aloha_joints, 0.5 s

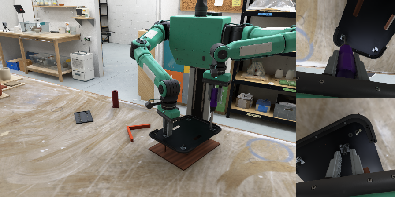R joints 83 -8 -104 47 -87 75 86, 684 110 103, 0 0 -100, -50 -86 0, 20. L joints 102 54 -107 115 -86 81 55, 525 261 241, 0 0 -100, -6 -100 0, 29. Torso joints 662. Base. Camera 1539 510 650, -80 -47 -38, -51 86 1
[1.781, 0.942, -1.860, 2.000, -1.509, 1.415, 0.968, 0.26, 1.441, -0.138, -1.816, 0.821, -1.513, 1.315, 1.495, 0.18, 0.662, 0.000, 0.000, 0.000]

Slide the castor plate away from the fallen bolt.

[1.768, 0.943, -1.864, 1.995, -1.521, 1.404, 0.963, 0.17, 1.463, -0.093, -1.773, 0.845, -1.463, 1.341, 1.647, 0.14, 0.662, 0.000, 0.000, 0.000]
